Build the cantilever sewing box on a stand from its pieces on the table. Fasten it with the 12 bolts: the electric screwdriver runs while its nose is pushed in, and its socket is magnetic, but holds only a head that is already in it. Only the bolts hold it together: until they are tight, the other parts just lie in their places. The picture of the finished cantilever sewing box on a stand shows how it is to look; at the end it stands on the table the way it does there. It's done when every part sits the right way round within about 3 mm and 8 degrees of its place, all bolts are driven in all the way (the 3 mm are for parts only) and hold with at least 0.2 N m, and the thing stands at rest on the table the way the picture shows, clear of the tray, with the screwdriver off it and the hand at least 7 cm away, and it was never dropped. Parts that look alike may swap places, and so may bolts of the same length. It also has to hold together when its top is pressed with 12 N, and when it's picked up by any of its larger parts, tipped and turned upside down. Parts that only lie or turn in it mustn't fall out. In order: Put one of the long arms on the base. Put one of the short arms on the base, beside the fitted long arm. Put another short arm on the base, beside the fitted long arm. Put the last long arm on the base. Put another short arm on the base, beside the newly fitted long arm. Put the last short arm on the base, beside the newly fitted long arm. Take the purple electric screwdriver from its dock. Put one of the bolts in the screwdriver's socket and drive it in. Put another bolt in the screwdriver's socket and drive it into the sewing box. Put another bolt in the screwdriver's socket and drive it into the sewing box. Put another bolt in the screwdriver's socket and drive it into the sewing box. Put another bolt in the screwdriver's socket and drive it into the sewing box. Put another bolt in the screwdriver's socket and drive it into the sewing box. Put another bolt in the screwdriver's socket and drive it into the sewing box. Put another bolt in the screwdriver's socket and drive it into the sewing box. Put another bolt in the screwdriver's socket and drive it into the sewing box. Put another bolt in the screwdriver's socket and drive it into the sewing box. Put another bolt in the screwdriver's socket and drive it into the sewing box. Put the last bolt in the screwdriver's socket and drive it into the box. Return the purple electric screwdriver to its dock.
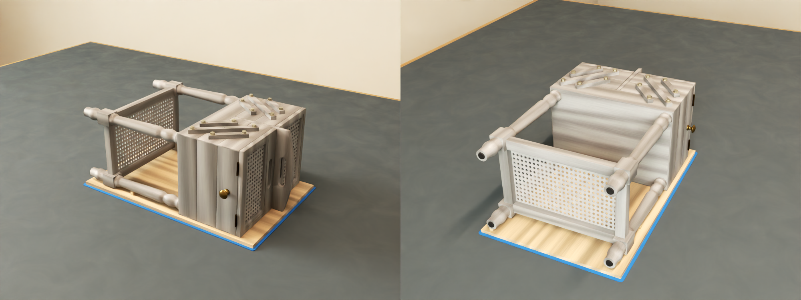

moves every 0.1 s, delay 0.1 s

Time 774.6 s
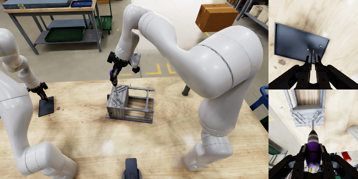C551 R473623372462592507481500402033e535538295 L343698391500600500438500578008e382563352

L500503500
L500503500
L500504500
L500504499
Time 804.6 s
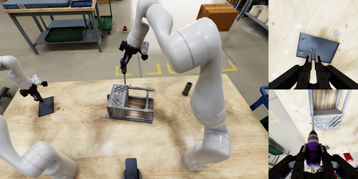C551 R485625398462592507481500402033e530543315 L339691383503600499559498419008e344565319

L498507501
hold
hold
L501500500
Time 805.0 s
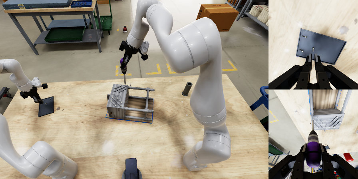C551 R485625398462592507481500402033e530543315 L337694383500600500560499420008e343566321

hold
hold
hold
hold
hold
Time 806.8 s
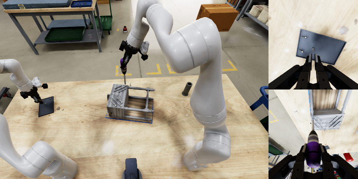C551 R485625398462592507481500402033e530543316 L337694383500600500560500420008e343566321

hold
hold
hold
hold
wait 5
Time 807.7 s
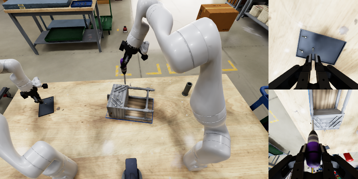C551 R485625398462592507481500402033e530543316 L337694383500600500560500420008e343566321

hold
hold
hold
hold
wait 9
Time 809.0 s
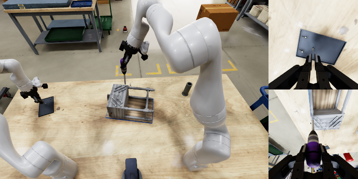C551 R485625398462592507481500402033e530543316 L337694383500600500560500420008e343566321

hold
hold
hold
hold
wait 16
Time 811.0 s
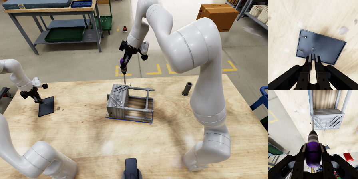C551 R485625398462592507481500402033e530543316 L337694383500600500560500420008e343566321

hold
hold
hold
hold
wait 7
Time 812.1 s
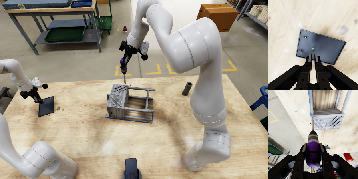C551 R485625398462592507481500402033e530543316 L337694383500600500560500420008e343566321

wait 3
R501500500 L500502500
R502501500 L500505500
R502502499 L500508501
R501503499 L500509501
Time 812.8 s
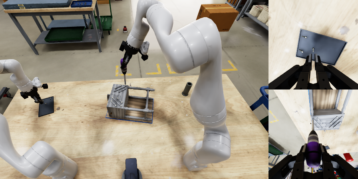C551 R485625398462592507481500402033e530543316 L337695383500600500560500420008e343566321

R499504499 L500507501500499500500
R499504500 L500506500
L500505500
R500500500 L500504500
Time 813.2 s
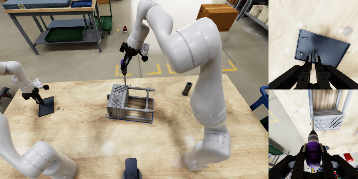C551 R485627397462592507481500402033e530543315 L337698383501600500561499420008e342568323

L500503500
L500503500
L500504499
L501503499
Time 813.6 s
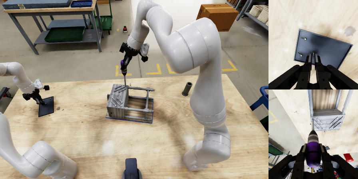C551 R485627397462592507481500402033e530543315 L337700383500600500560499420008e342569323

L501503499
hold
L500502500
hold
hold
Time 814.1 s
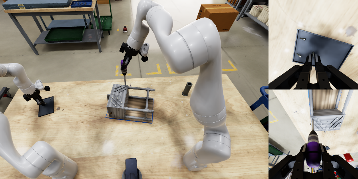C551 R485627397462592507481500402033e530543315 L337701383500600500560500420008e342569324

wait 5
L500502500500500500495
R500500500
R500501500
R500503500 L500502500500500500494
R500503500 L500499500
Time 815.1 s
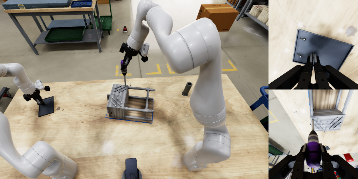C551 R485627397462592507481500402033e530543315 L337701383500600500560500420002e342569324

R500504500
R500505500 L500499500
R500507501 L500502500
R500507501
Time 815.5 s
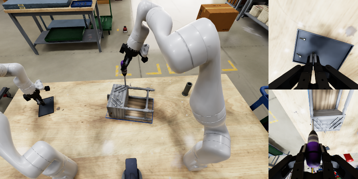C551 R485628397462592507481499402033e530543316 L337701383500600500560500420002e342569324

hold
hold
hold
R500505499
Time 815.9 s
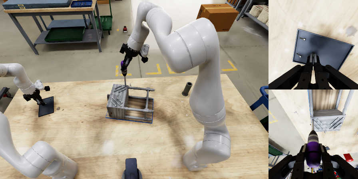C551 R485629398462592506481499402033e529544316 L337701383500600500560500420002e342569324

hold
hold
hold
hold
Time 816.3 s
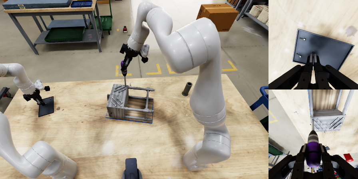C551 R485629397462592507481499402033e530543316 L337701383500600500560500420002e342569324

hold
hold
hold
hold
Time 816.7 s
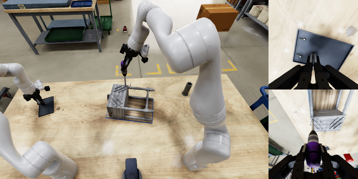C551 R485629397462592507481499402033e530543316 L337701383500600500560500420002e342569324

hold
hold
L500499500e497502498
R500505500 L500496500
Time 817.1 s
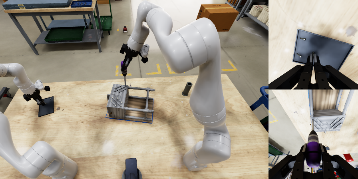C551 R485629397462592507481499402033e530543316 L337701383500600500560500420002e342569324

L503490500500501499500
L508484501500501498500
L516481501500502496500
R499505500 L526480501500504494500
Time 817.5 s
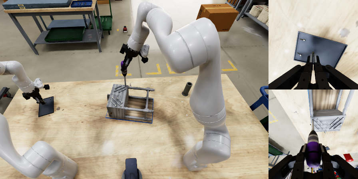C551 R485629397462592507481499402033e530543316 L340696383502600500560499420002e342568322

L536482501501506491500
L544483502501507489500
R500505500 L547484502501507488500
L548482502502507488500
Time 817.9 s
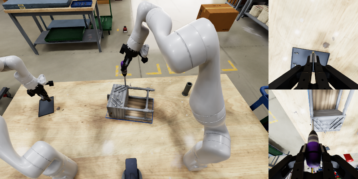C551 R485629397462592507481499402033e529543316 L356689384515599500552493415002e343565318

L547483501503507488500
R500504499 L547484501503507488500
R500505499 L548484501502507488500e492507496
L549484501503507488500
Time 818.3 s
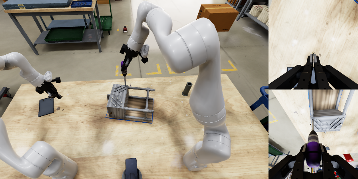C551 R485629397462592507481499402033e530543316 L376681384531595502541488409002e342564315

L548484501503507488500
R500506499 L549484501504507488500
L548483501504506488500
R500505500 L547483501504506488500
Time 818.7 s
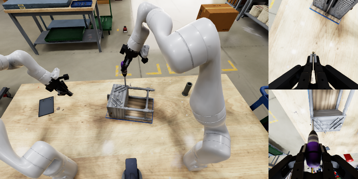C551 R485629397462592507481500402033e530543316 L397674385547588503529487405002e339567315

L546484501505506488500
L546484501505506488500
L546484501505506488500
R499505500 L547483501506506488500
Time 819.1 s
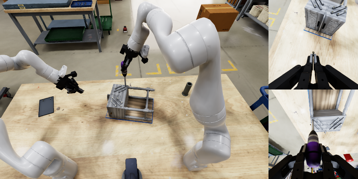C551 R485629397462592507481499402033e530543316 L417667385561579503519490402002e337571317

L547483501506505488500
L546483502506505489500
R500506499 L541485501505504490500
L535487500504503492500
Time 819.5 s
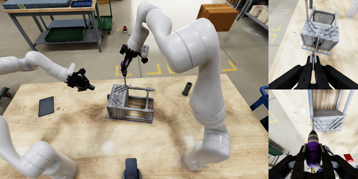C551 R485630397462592507481499402033e529543316 L436660386573568504509496401002e334577322

R500505500 L523491500503502494500
L514494500502502496500
L505497501
hold
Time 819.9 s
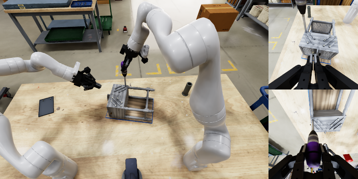C551 R485630397462592507482499402033e530543316 L445656386578562504506499400002e334581325

hold
hold
hold
L500500500
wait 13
R500504500
R500502500
R499498500
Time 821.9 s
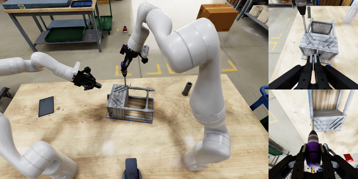C551 R485630397462592507481499402033e530543316 L445656386578562504506499400002e334581326

R499494499
R499489499
R500483499
R500482500
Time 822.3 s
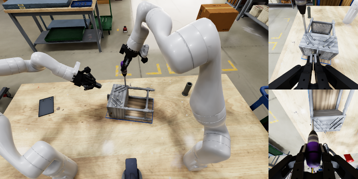C551 R485628397462592507481500402033e530543315 L445656386578562504506499400002e334581326

R500491500
R499494500
hold
hold
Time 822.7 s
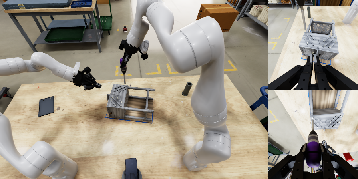C551 R484623397462592507481500402033e531542315 L445656386578562504506499400002e334581326

hold
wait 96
R498497498500499503500
R495494495500498506500
R489488491500497512500
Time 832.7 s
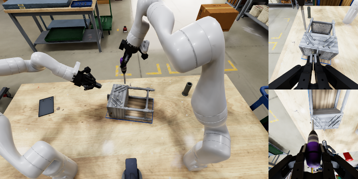C551 R484623397461592507481499402033e532542315 L445656386578562504506499400002e334581326

R484484486500495518500
R480482484500494522500e522490497
R478481484500493524500
R479486486500494521500
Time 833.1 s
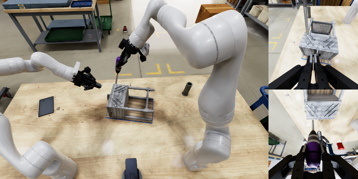C551 R478617392440580503489496401033e540538313 L445656386578562504506499400002e334581326

R484492490500496516500
R490500494500498509500
R494505497500499504500
R498505499
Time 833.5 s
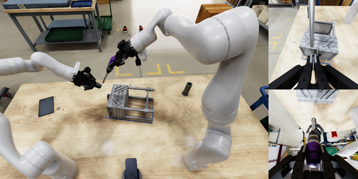C551 R471614387423564499496494400033e544537315 L445656386578562504506499400002e334581326

R499502499
hold
hold
hold
hold
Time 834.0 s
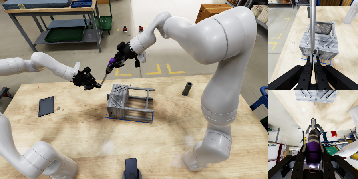C551 R470615387423563499497494400033e543537315 L445656386578562504506499400002e334581326

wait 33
R500501499
R500504498
R499505498
R499503498
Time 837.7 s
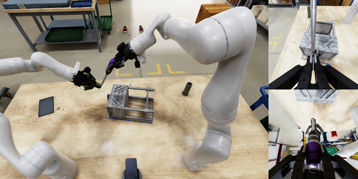C551 R470617386423563499497494400033e543537315 L445656386578562504506499400002e334581326

R499502499
R498503499
R498503500
hold
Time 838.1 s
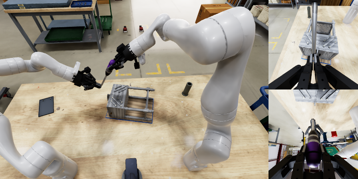C551 R469618386422563499497494400033e543537315 L445657386578562504506499400002e334581326

hold
hold
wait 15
R500499500
R501498501
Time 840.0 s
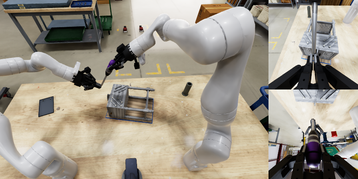C551 R469618386422563499497494400033e543537315 L445657386578563504506499400002e334581326

R501498501
hold
R500501500
R499502500
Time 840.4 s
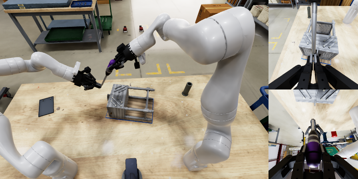C551 R470618386423563499497494400033e543537315 L445656386578562504506499400002e334581326

R498503500
R498504500
hold
L501498500501500499500
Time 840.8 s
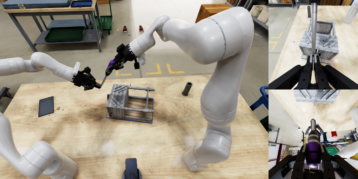C551 R469618386422563499497494400033e542538316 L445657386578563504506499400002e334581326

hold
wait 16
R499501500
R500499500
R501498500
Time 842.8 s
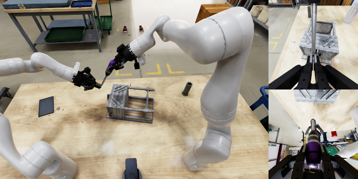C551 R469618386422563499497494400033e542538316 L445657386578562505506499400002e334581325

hold
R499501500
R499501501
R499502501
